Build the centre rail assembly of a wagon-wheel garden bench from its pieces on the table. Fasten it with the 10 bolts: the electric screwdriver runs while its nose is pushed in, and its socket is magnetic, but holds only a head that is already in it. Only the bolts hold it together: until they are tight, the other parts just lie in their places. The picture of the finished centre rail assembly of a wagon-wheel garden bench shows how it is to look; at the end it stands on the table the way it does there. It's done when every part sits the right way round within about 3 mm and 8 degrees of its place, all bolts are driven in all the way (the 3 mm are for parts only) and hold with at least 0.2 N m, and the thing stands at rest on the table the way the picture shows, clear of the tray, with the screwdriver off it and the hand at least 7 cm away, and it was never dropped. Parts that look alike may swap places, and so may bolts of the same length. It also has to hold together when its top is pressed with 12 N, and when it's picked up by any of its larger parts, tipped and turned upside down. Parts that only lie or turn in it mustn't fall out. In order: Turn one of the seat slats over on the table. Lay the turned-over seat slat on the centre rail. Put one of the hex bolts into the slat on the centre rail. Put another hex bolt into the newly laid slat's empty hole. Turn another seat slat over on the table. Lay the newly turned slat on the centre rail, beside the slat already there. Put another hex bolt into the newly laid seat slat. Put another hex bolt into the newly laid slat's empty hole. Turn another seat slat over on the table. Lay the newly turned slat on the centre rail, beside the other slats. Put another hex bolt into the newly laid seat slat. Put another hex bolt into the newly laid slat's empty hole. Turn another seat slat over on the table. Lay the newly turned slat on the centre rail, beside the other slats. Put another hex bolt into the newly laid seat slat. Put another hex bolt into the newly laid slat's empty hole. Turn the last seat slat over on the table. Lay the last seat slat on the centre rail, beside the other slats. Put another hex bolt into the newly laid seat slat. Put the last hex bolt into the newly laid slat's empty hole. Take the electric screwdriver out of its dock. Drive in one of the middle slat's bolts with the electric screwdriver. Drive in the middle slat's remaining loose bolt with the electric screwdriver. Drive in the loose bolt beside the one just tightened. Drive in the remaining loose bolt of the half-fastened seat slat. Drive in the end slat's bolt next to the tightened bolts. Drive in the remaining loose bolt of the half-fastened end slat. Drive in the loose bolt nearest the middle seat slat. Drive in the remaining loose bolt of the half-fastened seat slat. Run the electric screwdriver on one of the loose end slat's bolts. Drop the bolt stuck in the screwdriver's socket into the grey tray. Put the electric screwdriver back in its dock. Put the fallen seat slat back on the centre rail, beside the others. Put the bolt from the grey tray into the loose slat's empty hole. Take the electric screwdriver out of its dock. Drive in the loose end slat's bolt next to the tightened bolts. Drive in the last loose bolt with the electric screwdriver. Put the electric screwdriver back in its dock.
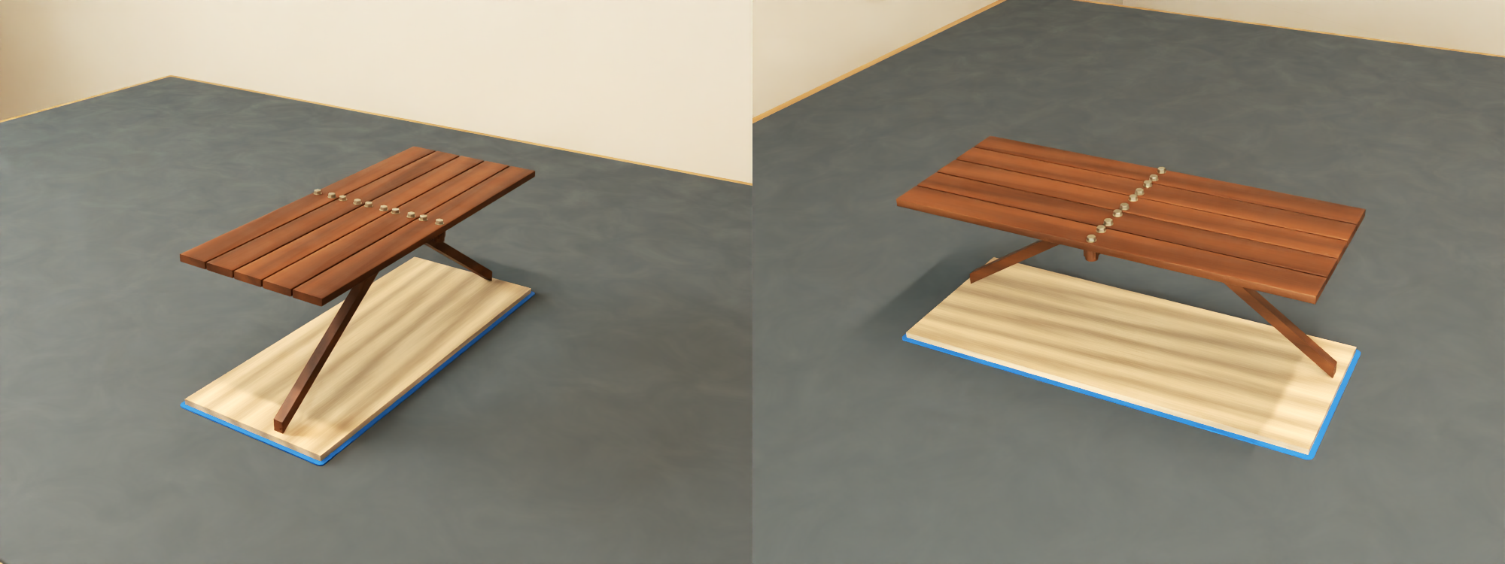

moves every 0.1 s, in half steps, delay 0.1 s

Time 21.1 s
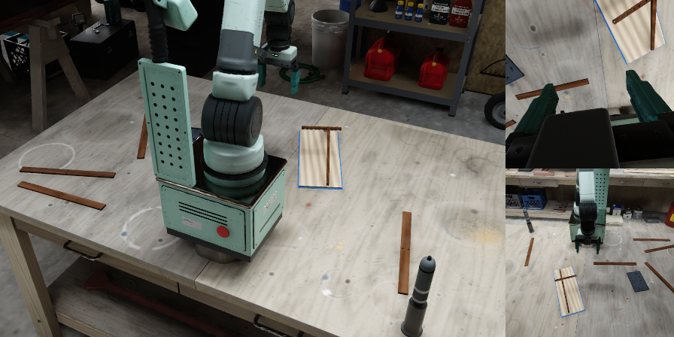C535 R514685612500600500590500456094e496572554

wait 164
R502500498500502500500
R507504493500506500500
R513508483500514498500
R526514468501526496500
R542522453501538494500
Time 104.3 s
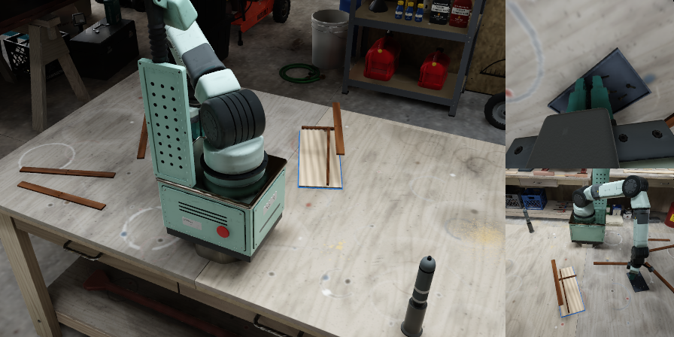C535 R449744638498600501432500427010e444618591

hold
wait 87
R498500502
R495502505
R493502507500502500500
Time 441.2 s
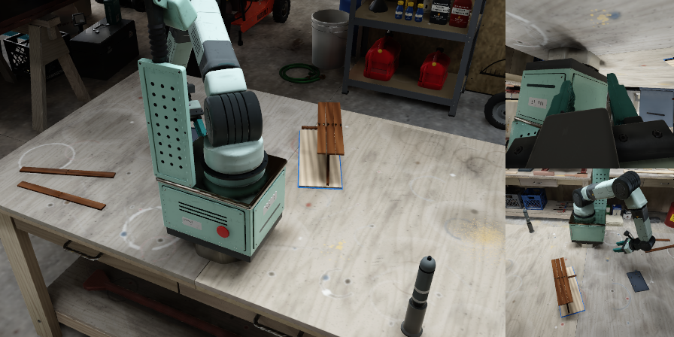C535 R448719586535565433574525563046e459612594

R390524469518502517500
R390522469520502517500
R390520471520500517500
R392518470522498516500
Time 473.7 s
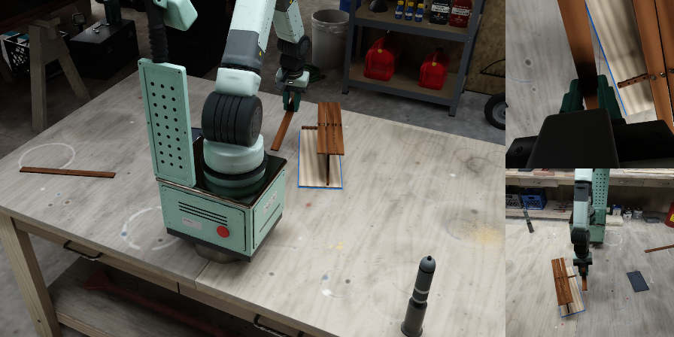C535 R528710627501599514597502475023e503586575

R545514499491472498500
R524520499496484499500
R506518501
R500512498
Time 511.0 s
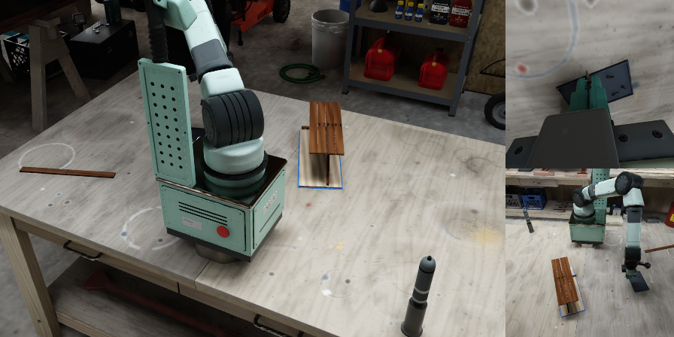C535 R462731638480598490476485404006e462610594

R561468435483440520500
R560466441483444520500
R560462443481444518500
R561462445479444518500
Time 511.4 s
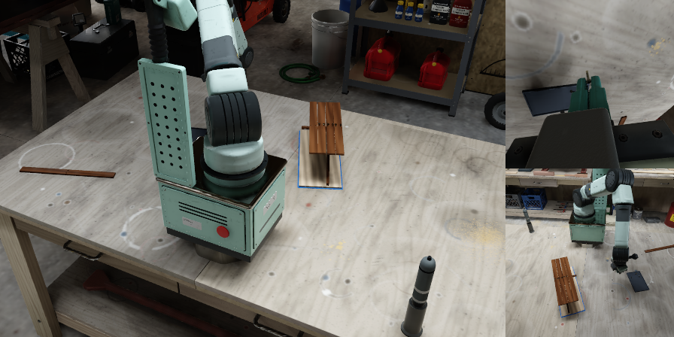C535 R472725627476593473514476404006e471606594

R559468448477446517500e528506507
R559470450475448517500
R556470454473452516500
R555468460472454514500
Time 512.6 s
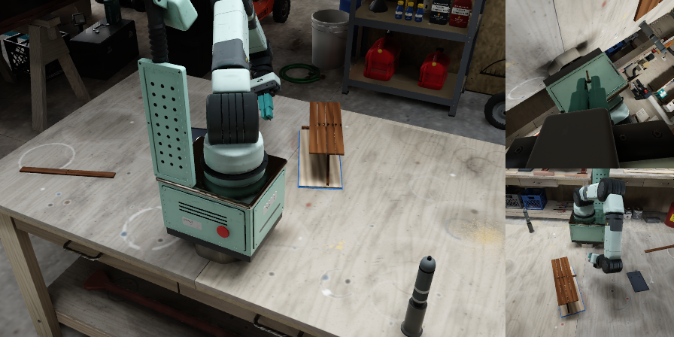C535 R508704603512551415589456486006e482615600

R564476506468458504500
R569480521469456508500
R572484537468454512500
R581494557467454519500
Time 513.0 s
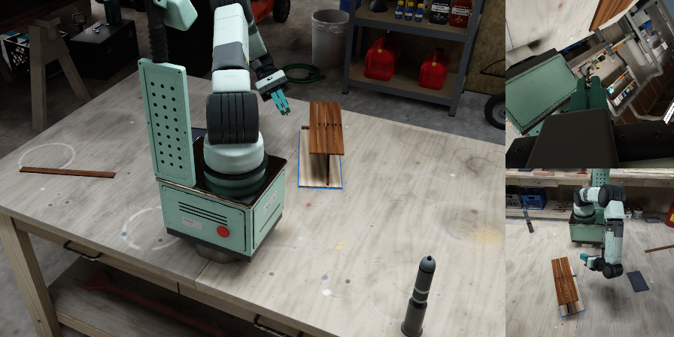C535 R522699604536532412589460522006e482621602

R586506575466454523500
R585518581464456525500
R579530578464460523500
R557546560471468518500
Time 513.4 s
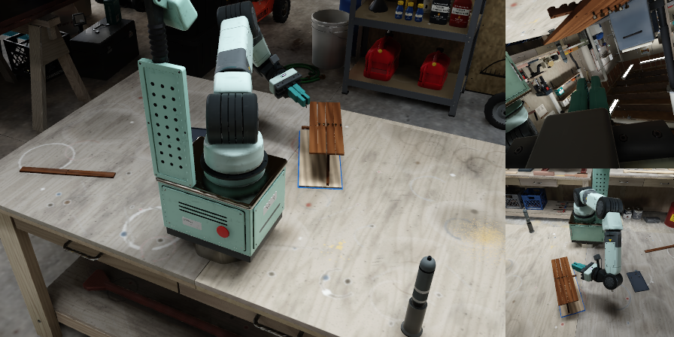C535 R539699618559519421581484557006e487633606

R532556537484480509500
R512550518493488505500
R505538507
R500522502
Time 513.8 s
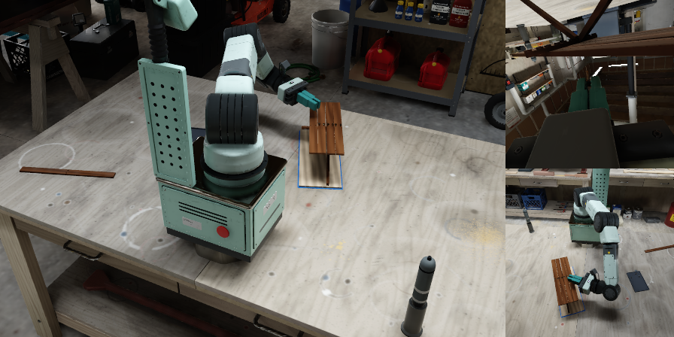C535 R547709627570513429571500570006e490648609

hold
hold
hold
hold
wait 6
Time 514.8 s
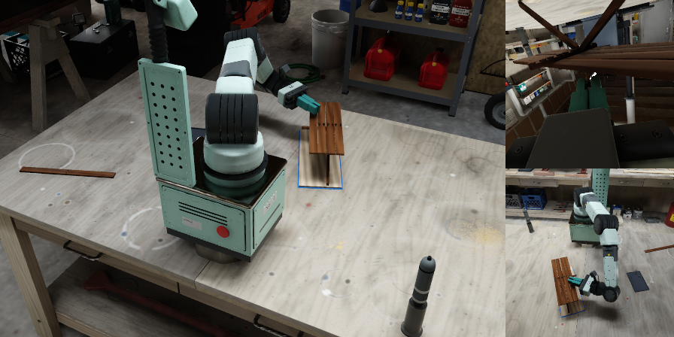C535 R547711627570514430571500571006e490650609

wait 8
R499500496
R500500490
R498502480
R494504469
R492506461
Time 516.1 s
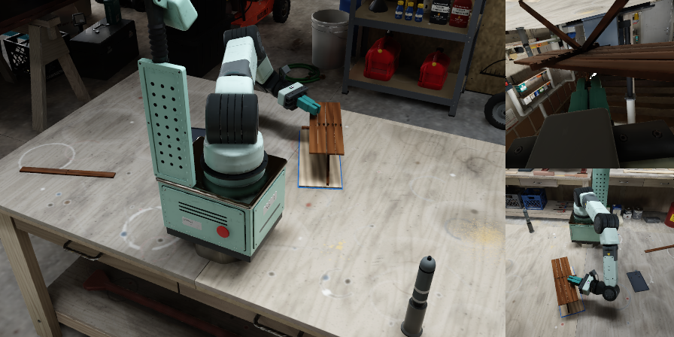C535 R547712625570513430571500571006e489648609

R496506458
R499506465
R499504476
R500502488
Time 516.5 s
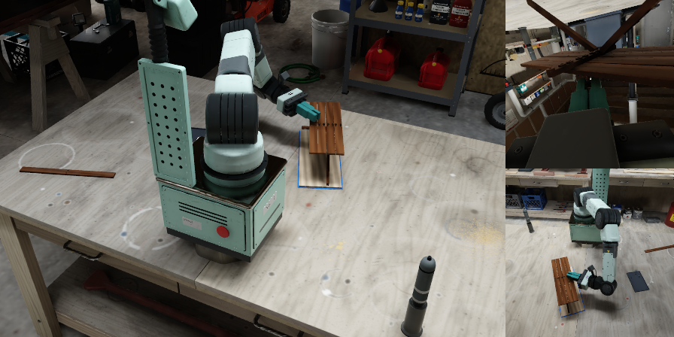C535 R546713617570513430571500571006e488643608

hold
hold
hold
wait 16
R498502500498500500500
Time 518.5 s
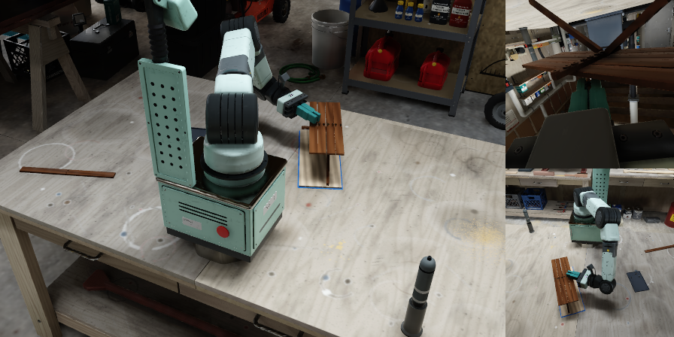C535 R546713615570514430571500571006e488642608

hold
hold
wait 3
R502504500
hold
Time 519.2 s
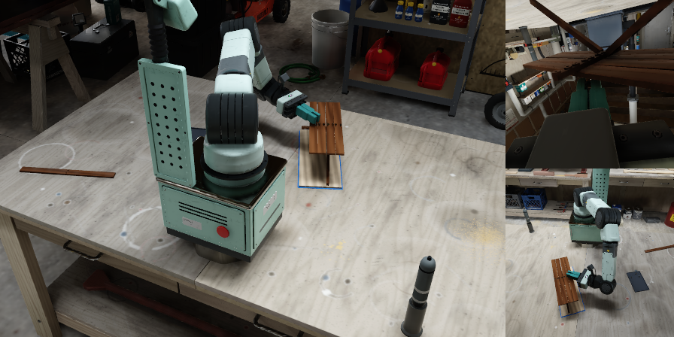C535 R546713615570513430571501571006e488642608

R500504500
R498502500
R498502500
R498502500
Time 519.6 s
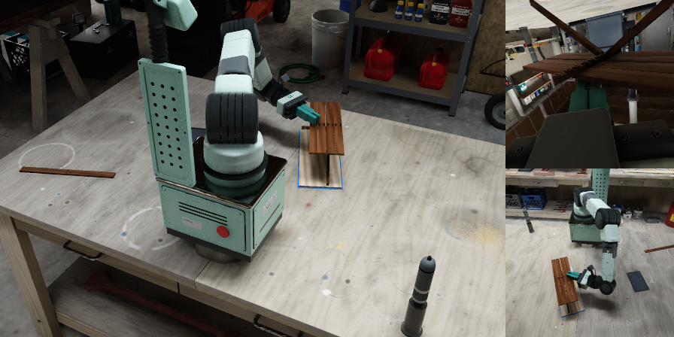C535 R546714615570513430571501571006e488643608

R498504500
R500504500
R500504500
R500504500
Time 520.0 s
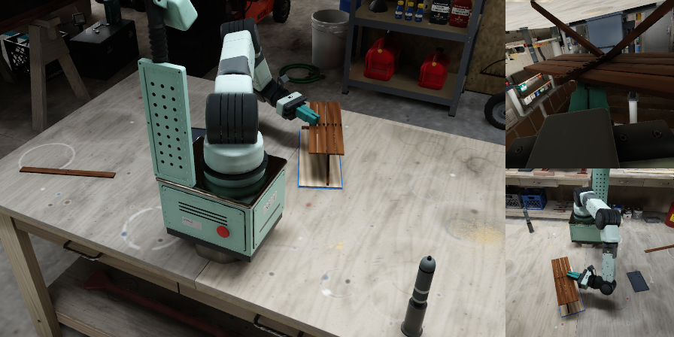C535 R545715616570513430571501571006e488644608

R500504500
hold
R500504500
hold
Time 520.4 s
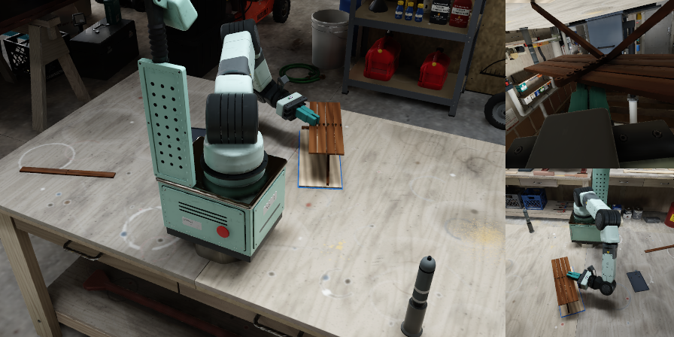C535 R545715616570512430571501571006e488644608

R500500500
hold
hold
hold
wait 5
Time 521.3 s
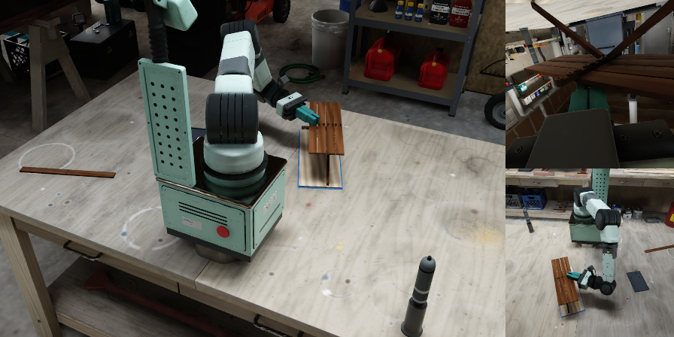C535 R545715616570513430571501571006e488644608

hold
hold
hold
hold
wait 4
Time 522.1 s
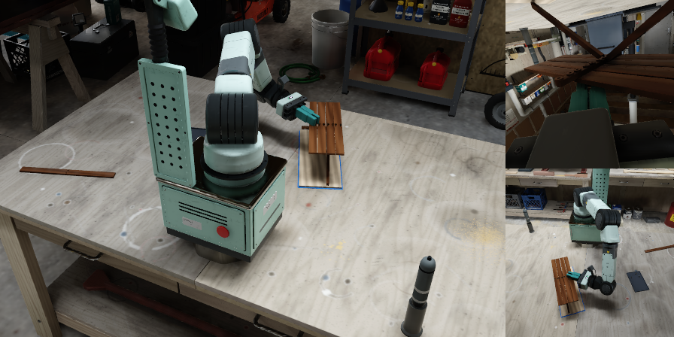C535 R545715616570513430571501571006e488644608

hold
hold
hold
hold
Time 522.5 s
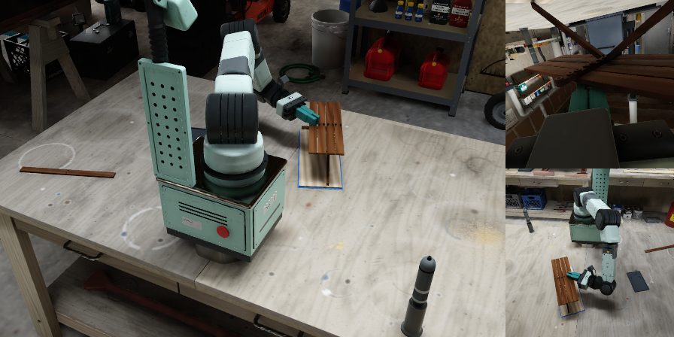C535 R545715616570513430571501571006e488644608

hold
R500498500
hold
hold
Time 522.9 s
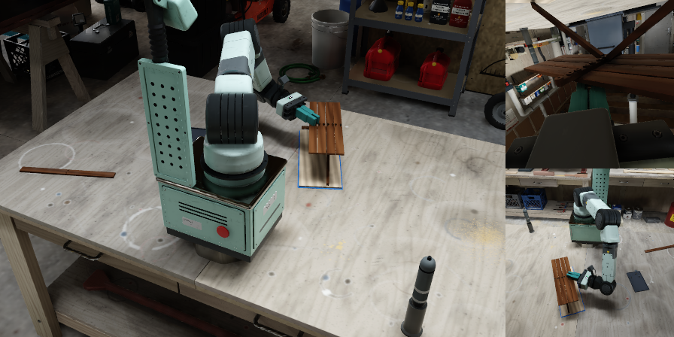C535 R545715616570513430571501571006e488644608

R500500500502500500500
R500500498504502497500
R500498498504502497500
hold
R500500500
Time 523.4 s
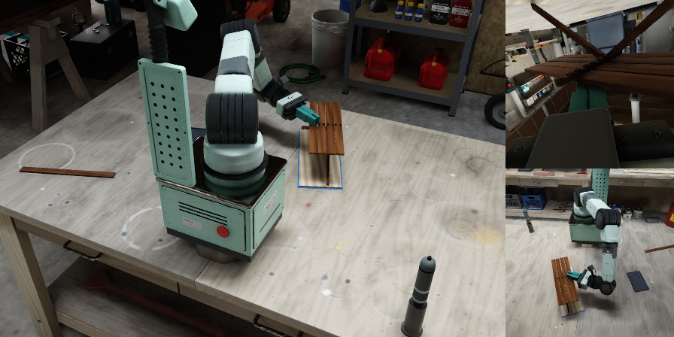C535 R545715615570514429571499570006e487643608

hold
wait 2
R500502500
hold
R500502500
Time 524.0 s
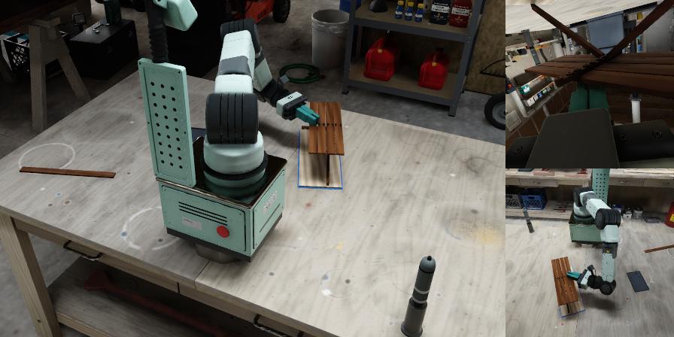C535 R545715615570514429571499570006e488644608

R502502500
hold
R500502500
R500502500
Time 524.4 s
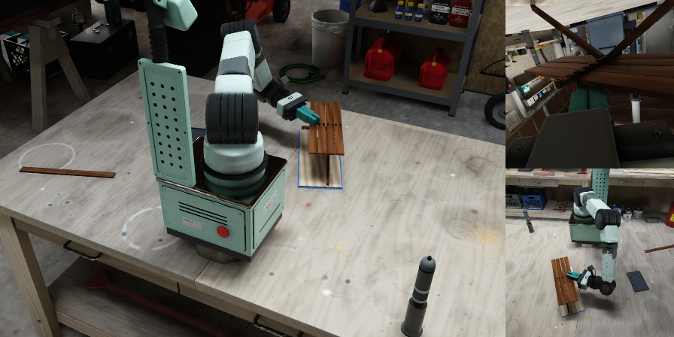C535 R546715615570513429571499570006e488644608

R500504498
hold
R500500500
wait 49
R500500500500500500514
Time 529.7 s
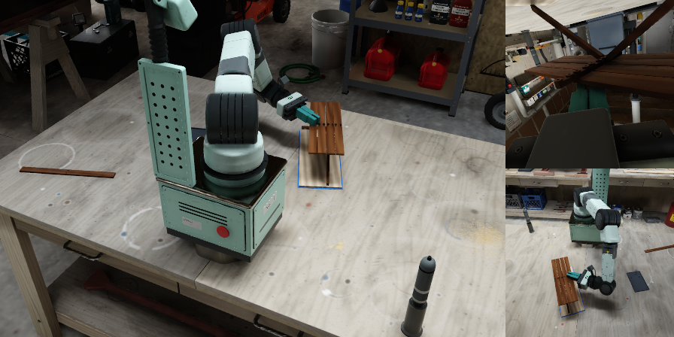C535 R546715615570514429571499570006e488644608

R500500500500500500504
R500494500
R500486500
R496472501502496502500
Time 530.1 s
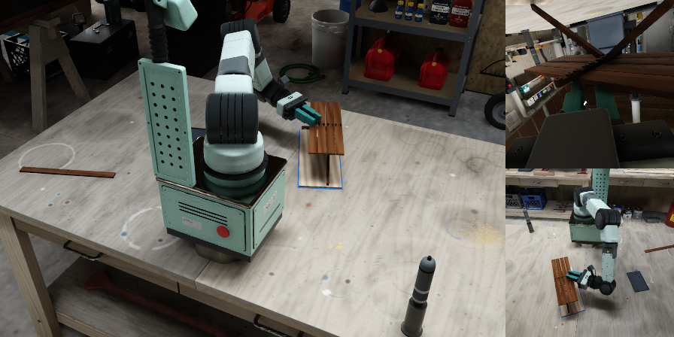C535 R546714615570514429571499570010e488643608

R485460505503492505500
R462462514506480511500
R435478523512464520500
R414500531516454527500
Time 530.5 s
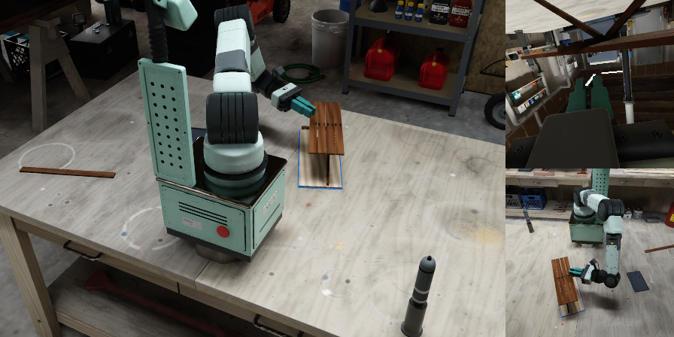C535 R540708617576520438564500577010e484633606

R403514536514448532500
R397524537511446535500
R395532535509446537500
R396534533507446537500
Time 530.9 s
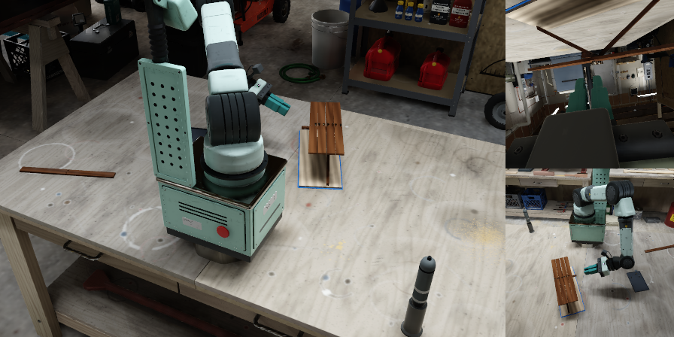C535 R517712625585547476526503597010e469614598

R398534528503448538500
R393532527500446539500
R397528526497448537500
R397526525495448538500
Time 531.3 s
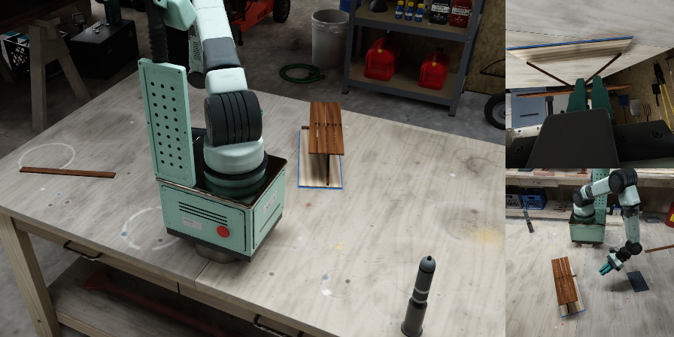C535 R498718630575566504491505599010e465607593

R398524522491450536500
R398526518487448535500
R395528517485448536500
R393532513482448534500
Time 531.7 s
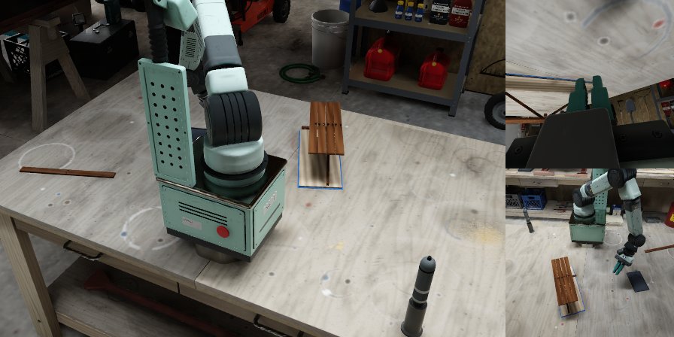C535 R476723634550584521454505589010e465602589

R393532507480448531500
R394534501477448529500
R393538495473446528500
R396542492472448526500
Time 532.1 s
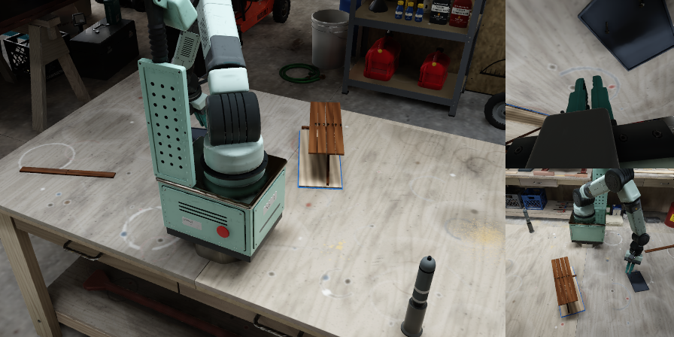C535 R454730635523595521424504564010e469604592

R398544488472448524500
R412542487475454519500
R430540487480464512500
R457536490487476507500
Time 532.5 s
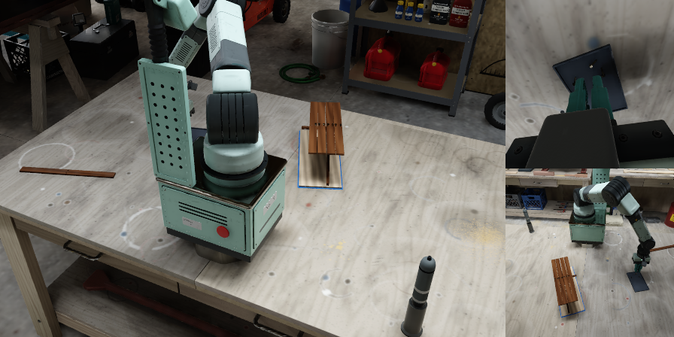C535 R434739632503600507406501534010e476616600

R480530494493488504500
R497520496
hold
R500502500
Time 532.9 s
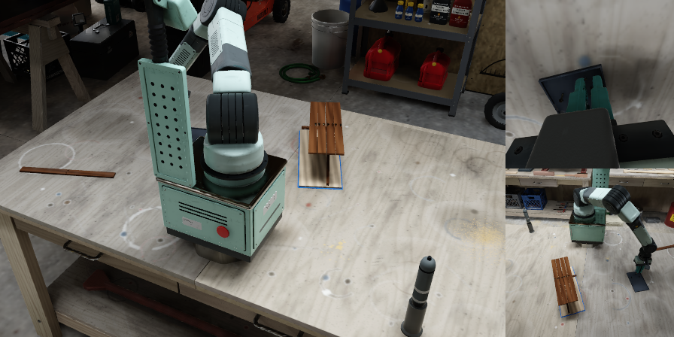C535 R430744631501600502403500526010e476624603

hold
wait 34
R501500504
R504502507
R504502511
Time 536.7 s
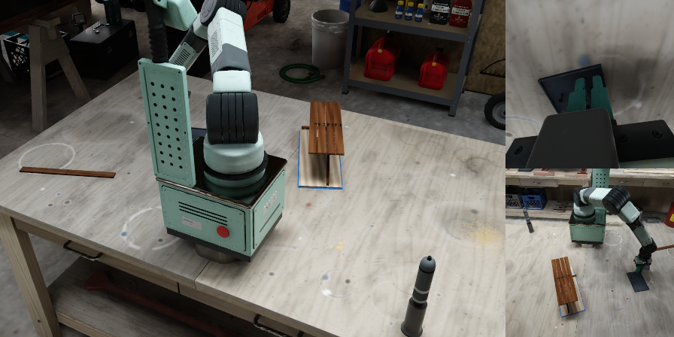C535 R431744632501600503404500526010e476624603

R504504511
R504502511500502500500
R504502509
R502500510
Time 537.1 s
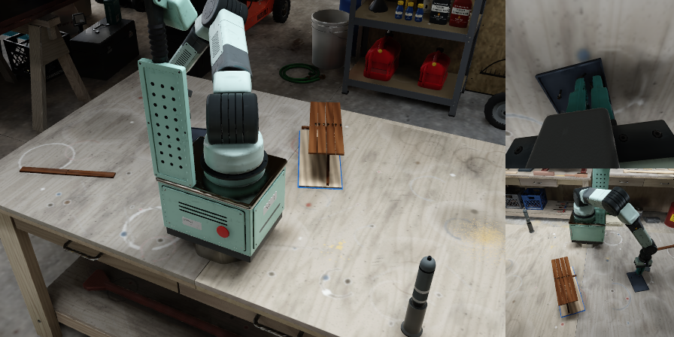C535 R432745634501600502404500527010e477626604

R502502510
R504502511
R504502511
R504502511
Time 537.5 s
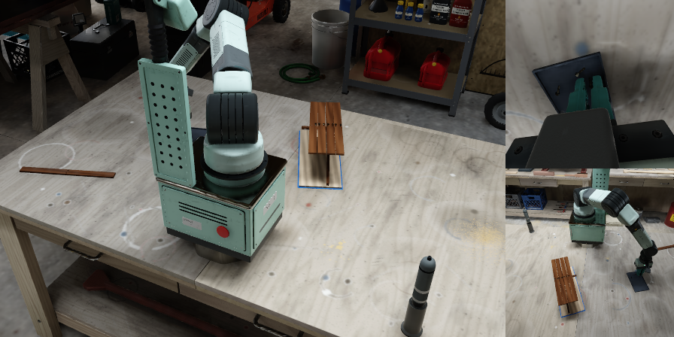C535 R432745636501600503404500527010e478627604

R504502509500502500500
R502504510
R502504512
R502506512
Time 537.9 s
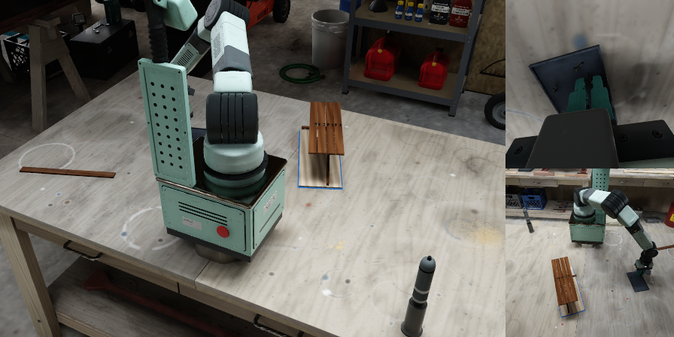C535 R433746638501600502404500528010e478628605

R502506510
R504508507
R503508505
R500510502
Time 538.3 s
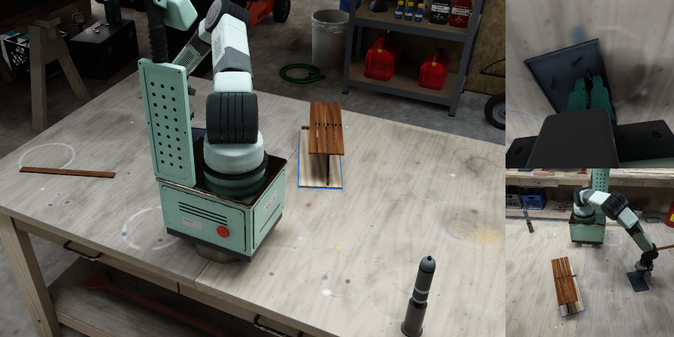C535 R434747640501600502404500528010e479630605

R498512500
R498510500
R500508502
hold
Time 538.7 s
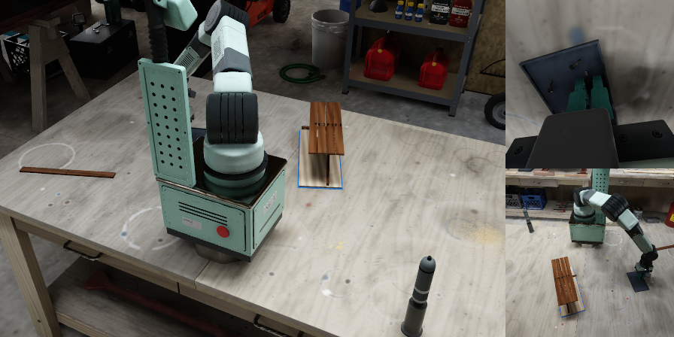C535 R433749641501600502404500528010e478632606

R500500500
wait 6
R502500500500500500490
hold
hold
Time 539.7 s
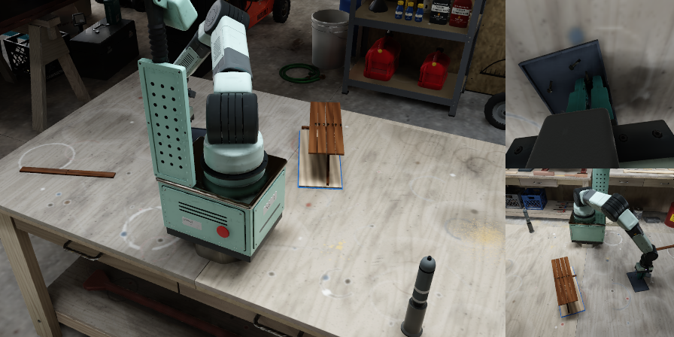C535 R433749640501600502404500528010e478632606

hold
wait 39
R500492500
R502482500
R511464502502506498500
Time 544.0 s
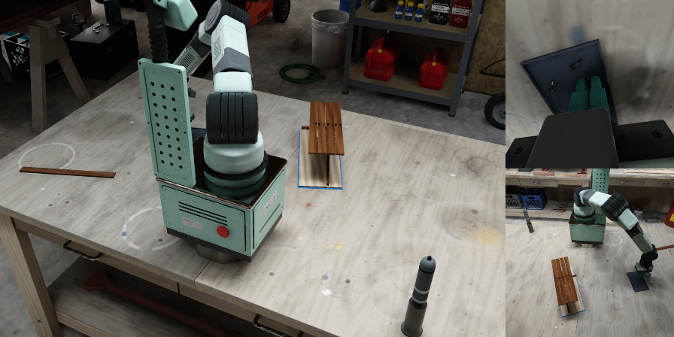C535 R434747640501600503404500528006e479630605

R523450504505516495500
R551444510512530487500
R579442519515542481500
R594444522518552476500
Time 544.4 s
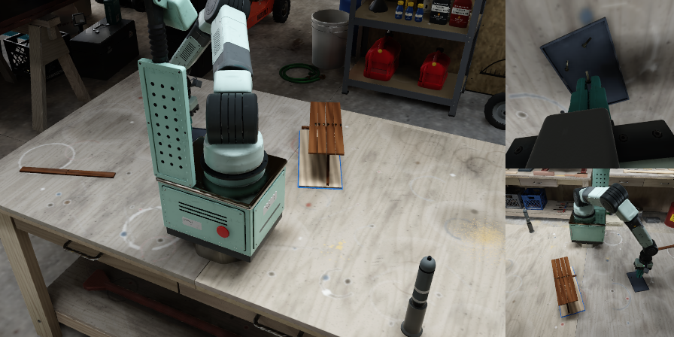C535 R441738642507599508409503542006e479622603

R600448521517556472500
R602454512517556470500
R605458506516554468500
R606460501516552466500
